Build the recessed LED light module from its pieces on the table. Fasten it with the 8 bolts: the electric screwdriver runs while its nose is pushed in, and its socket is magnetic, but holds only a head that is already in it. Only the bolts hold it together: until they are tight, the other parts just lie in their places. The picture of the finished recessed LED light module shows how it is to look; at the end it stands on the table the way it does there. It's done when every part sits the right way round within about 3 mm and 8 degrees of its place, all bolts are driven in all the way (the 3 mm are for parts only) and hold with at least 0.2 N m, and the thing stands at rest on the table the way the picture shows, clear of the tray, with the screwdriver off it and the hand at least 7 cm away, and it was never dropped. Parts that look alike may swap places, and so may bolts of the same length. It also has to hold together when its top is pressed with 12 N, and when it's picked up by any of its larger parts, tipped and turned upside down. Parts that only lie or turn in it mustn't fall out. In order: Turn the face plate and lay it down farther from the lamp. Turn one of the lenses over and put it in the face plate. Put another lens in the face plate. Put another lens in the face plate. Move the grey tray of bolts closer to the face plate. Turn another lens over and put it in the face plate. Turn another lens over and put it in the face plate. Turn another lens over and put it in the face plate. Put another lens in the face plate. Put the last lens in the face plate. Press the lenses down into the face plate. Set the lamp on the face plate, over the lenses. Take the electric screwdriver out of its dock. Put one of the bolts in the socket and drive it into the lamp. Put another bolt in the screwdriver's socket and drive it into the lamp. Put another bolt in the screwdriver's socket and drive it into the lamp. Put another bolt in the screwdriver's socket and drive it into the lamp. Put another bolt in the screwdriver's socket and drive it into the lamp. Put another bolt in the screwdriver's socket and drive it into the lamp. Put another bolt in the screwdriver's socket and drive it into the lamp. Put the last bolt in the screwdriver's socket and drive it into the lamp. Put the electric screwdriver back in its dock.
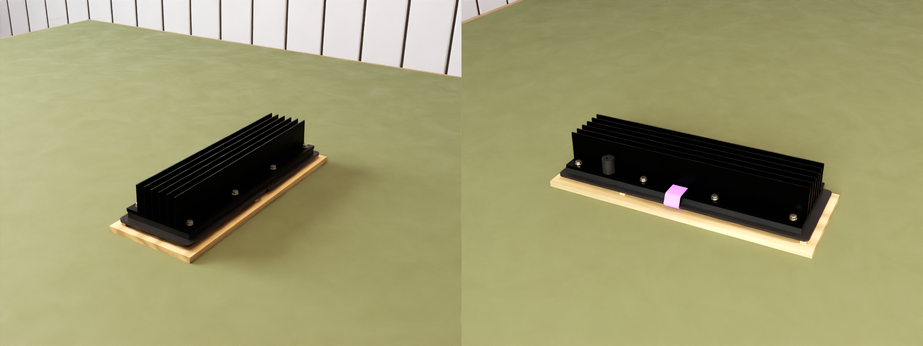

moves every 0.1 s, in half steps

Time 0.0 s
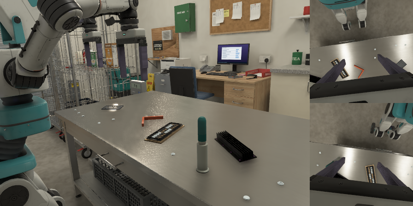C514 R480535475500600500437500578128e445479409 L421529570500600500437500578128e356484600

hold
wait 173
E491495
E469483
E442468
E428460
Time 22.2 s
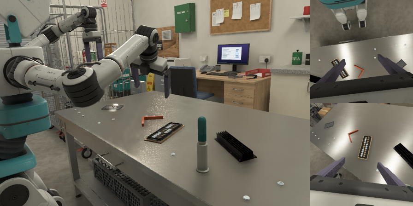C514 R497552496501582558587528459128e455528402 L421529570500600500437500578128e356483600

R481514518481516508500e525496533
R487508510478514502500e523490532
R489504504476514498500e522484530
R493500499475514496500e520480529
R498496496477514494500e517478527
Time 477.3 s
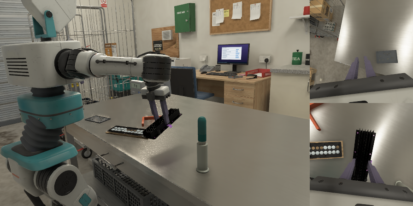C514 R504594518517598512577495436046e502522434 L374560646500592538583521449021e302515611

R431498528498542504500e529518566
R431496524498544507500
R433494524498544507500
R433498524499544508500e519520576
R436500525499546508500 Le500502500
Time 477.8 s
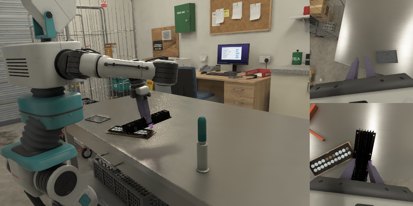C514 R485595525514599503543497410046e509527454 L374561646500592538583521449021e302516611

R438500524499546508500
R436504525500546507500
R435510523500546507500
R438510524502546509500
R438512521502548509500
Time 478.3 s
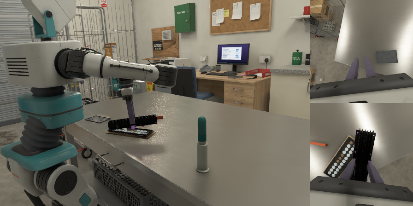C514 R468597532507600498500498400046e510533472 L374561647500592538583521449021e302515611

R440514520503548508500
R443514517503546508500
R450512517503542508500
R458512514504536505500
R470508510502524503500
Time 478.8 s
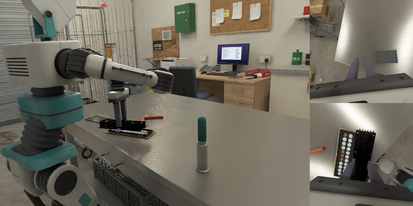C514 R455601536501600499463500407046e507540483 L374561646500592538583521449021e302515611

R479504505502514503500
R490502503501508502500
hold
R500498500
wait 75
R501498502
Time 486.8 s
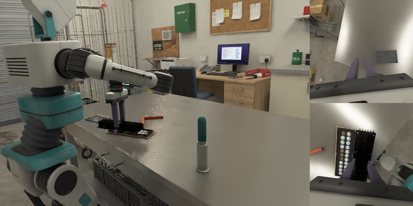C514 R452602537500600500457500410046e506542485 L374561646500592538583521449021e302515611

R504498509
R509500518500502500500
R517502532
R523504545
R524504552
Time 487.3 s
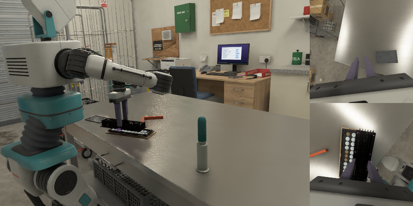C514 R456603543500600499456499410046e505542488 L374561646500592538583521449021e302515611

R525504554
R523506545
R519508536
R512512526
R509516518502500499500
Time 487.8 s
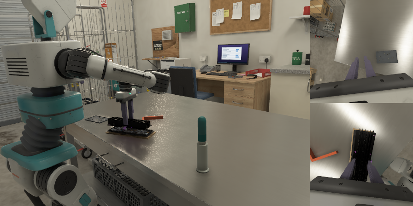C514 R461606555500600500456500410046e504543493 L374561646500592538583521449021e302515611

R506518511
R504518505
R501514502
R500508500
hold
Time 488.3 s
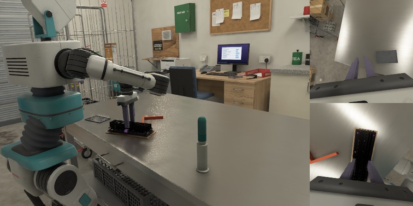C514 R462610556500600500456500410046e503544493 L374561646500592538583521449021e302515611

hold
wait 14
R499500498
R499502498
R500502500
R501502502
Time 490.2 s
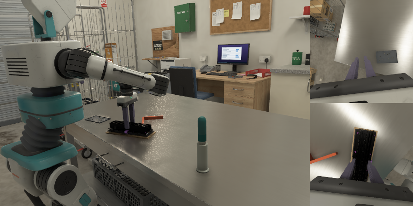C514 R462611556500600500456500410046e503545493 L374561646500592538583521449021e302515611

R498502501
R500502500
R500502500
hold
R500502500
R500498500
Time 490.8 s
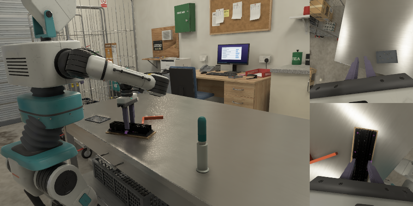C514 R462612556501600500456500410046e503545493 L374561646500592538583521449021e302515611

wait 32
R498500501
R497504502500498500500
R498506501
R497508500
R498510497
R498510494
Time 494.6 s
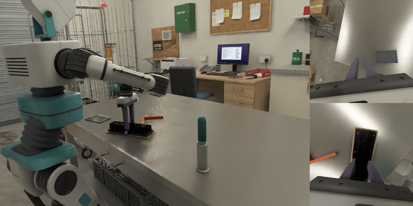C514 R462612556501600501456501410046e503545493 L374560646500592538583521449021e302515611

hold
R500510497498500501500
R503510500498502501500
R505510504
R506510501498504501500
R503510498
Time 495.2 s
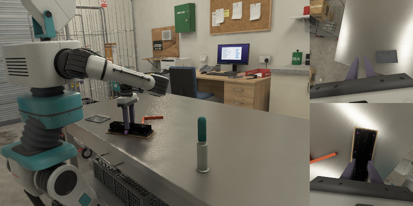C514 R462612556500600500456500410046e503545493 L374560646500592538583521449021e302515611

R501510494
R498510494500502500500
R499508496498500501500
R500508500498498501500
R498508504
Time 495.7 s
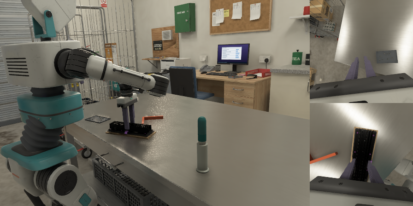C514 R462612556501600501456501410046e503545493 L374560646500592538583521449021e302515611

R499508506498496501500
R496508505
R494508502
R492508499
R490508497501500502500
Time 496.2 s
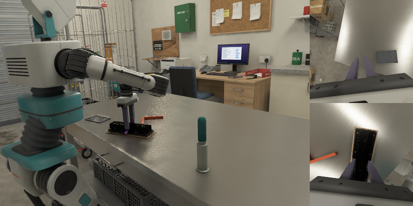C514 R462612556501600500456500410046e502546493 L374560646500592538583521449021e302515611

R492508499
R493508500498502501500
R495508504
R499508506500504503500
R500508503
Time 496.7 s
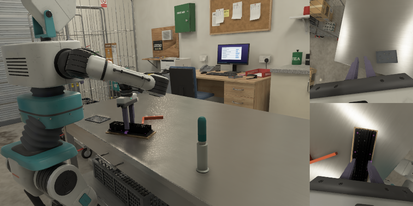C514 R462612556501600500456500410046e502546494 L374560646500592538583521449021e302515611

R500508500501502502500
R499508498
R498508497501500502500
R497508500
R494508502
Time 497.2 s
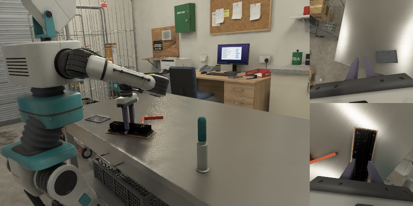C514 R462612556501600501456501410046e502546493 L374560646500592538583521449021e302515611

R495508504
hold
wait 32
R497508502
R498510501500500503524
hold
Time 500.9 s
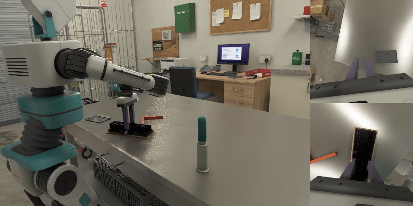C514 R462612556501600500456500410046e502546493 L374560646500592538583521449021e302515611

hold
hold
hold
hold
hold
hold
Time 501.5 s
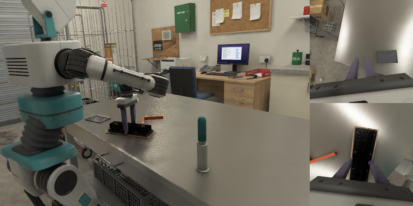C514 R462613557500600500456500410070e502546493 L374560646500592538583521449021e302515611

hold
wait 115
R500494500
R500484497
R502470499
R498456501
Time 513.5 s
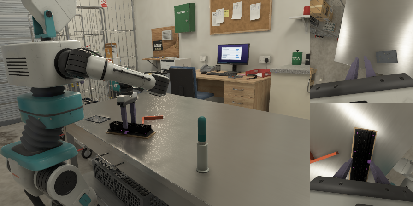C514 R462610556500600500456500410070e503545493 L374561646500592538583521449021e302515611

R505452494
R515456476500498500500
R532460456
R547462435
R556464424498498501500
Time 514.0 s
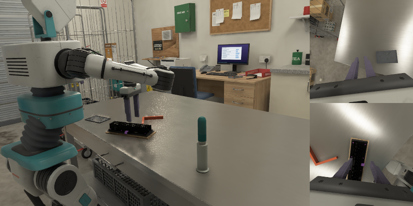C514 R469598547500600501456501410070e508538483 L374561647500592538583521449021e302515611

R559466421
R559466421499498498500
R557466423499498498500
R557466423
R559468421498498501500
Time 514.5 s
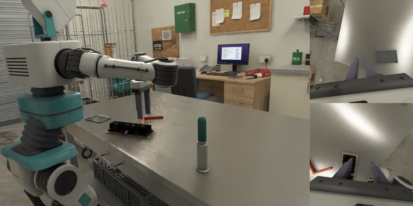C514 R486587523500600501458501409070e509529454 L374561646500592538583521449021e302515611

R559468421498498501492
R560468420
R560468420497498500500
R559468419
R558470420500498500500
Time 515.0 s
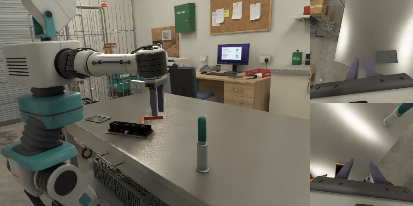C514 R503578501500600500460500408062e499517428 L374561646500592538583521449021e302515611

R557468423
R558468424e457480449
R558470424499498498500
R559470421
R559468419497498500500
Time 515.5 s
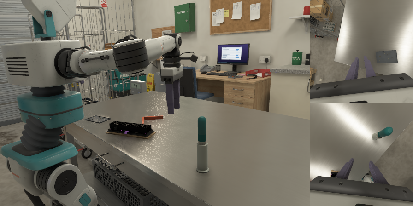C514 R519569479500600501461501408062e486510413 L374561646500592538583521449021e302515611

R559468419
R560468420500498500500
R559470421e483498488
R557476423499498498500
R550490433
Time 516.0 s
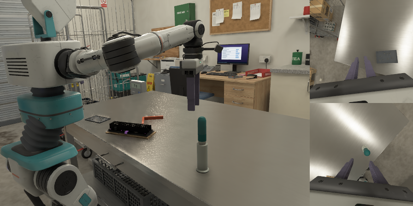C514 R534562459499600501463501407062e480509408 L374561646500592538583521449021e302515611

R538506447497498500500
R524518465
R510522487
R502516499
hold
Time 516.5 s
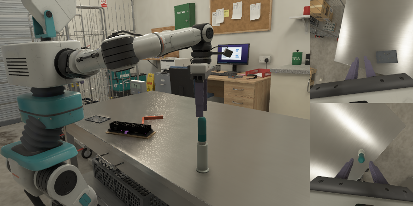C514 R540565451499600500464500407062e480508408 L374561646500592538583521449021e302515611

hold
hold
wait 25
R500504500
R500512500
R500526500
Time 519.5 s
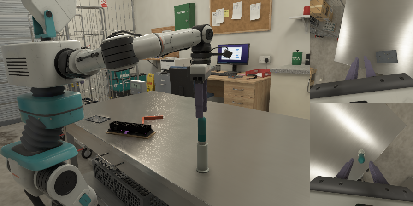C514 R540567451499600500464500407062e479508408 L374561646500592538583521449021e302515611

R500544500502498499500e494506495
R500558500
R500560500
R500556500
R500548500
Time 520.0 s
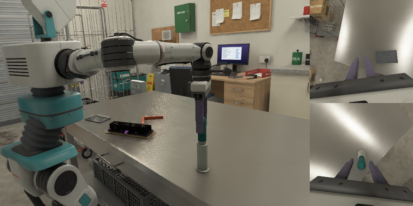C514 R540581451500600501465500406062e479508407 L374560646500592538583521449021e302515611

R500540500
R500532500
R500522500
R500514500
R500508500
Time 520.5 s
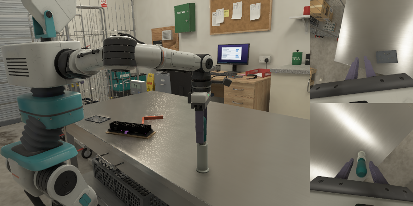C514 R540589451500600501465500406062e480508408 L374561646500592538583521449021e302515611

R500504500
hold
R500500500499500498460
R500500500500500500460
R500500500500502500460
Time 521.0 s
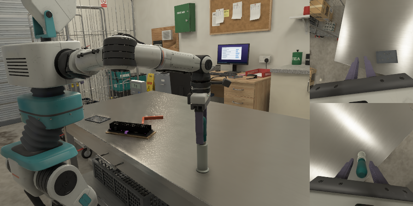C514 R540590451500600500465500406054e480508408 L374561646500592538583521449021e302515611

R500500500500500500460
R500500500500500500468
hold
hold
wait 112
R500492500 L504508495
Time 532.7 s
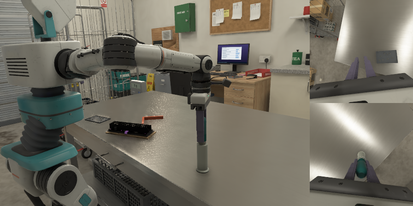C514 R540590451500600500464500407030e480508408 L374560646500592538583521449021e302515611

R498484501 L506518488496500501500
R498472501 L511534477492500499500
R500460500e495504496 L517548465489500498500
R499450498 L521562455486502501500
R499440498 L525570449483502500500
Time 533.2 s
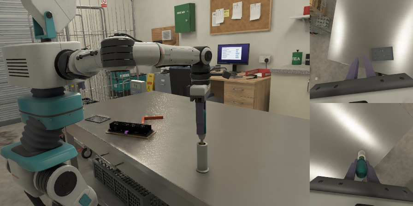C514 R539581451500600501464501407030e478508407 L378571639500595530583517447021e304519612

R500428500 L528574447483502500500e520516507
R501420502e507502502 L529578446484502499508
R501416504 L529578446484502499500
R496420508 L531578447483502500500e529526509
R477444529501494502500 L530572450483502500500
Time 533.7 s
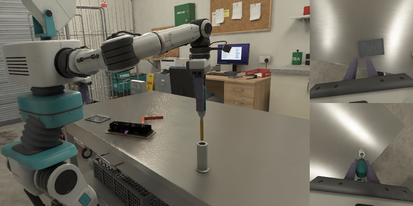C514 R539562452500600501464501407030e480508408 L386591625500599517582509443029e311525615

R457476557504490502500e505508504 L524568452483502500500
R448496568507490502500 L520556460484502499500
R445502571507490502500 L515544469487502500500
R445506573507488502500 L512530479490502500500
R443510575508488504500 L506520488494502499500
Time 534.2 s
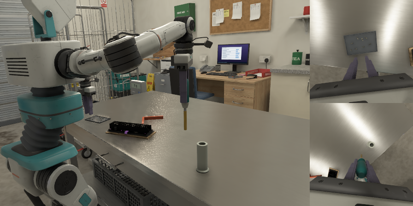C514 R527557468499600505473504404030e482509409 L391607614499600502581502441029e317532615

R443508575508488504500 L504510495
R444504572508488504500e522512516
R445506573508488504500
R447508577508488504500 L500500500
R444508576508488504500
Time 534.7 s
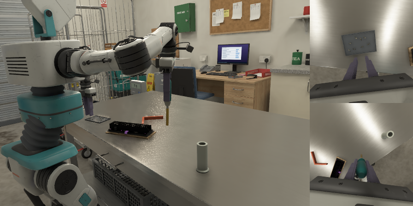C514 R512560489495599511484510402030e488511415 L392608613500600501580501441029e318532615

R444504576507490502500
R446504575507490502500
R449506573506488505500
R449508573506488505500
R447508577508488504500
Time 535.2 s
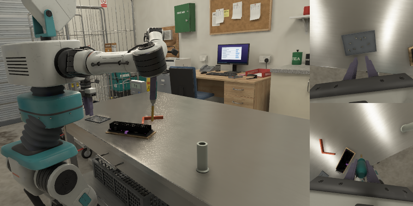C514 R495562512490598516495516401030e499515428 L392608613500600501580501441029e318532615

R448506578508488504500
R450506577506488505500
R452506576506488505500
R450508574505488504500
R450506574507488502500
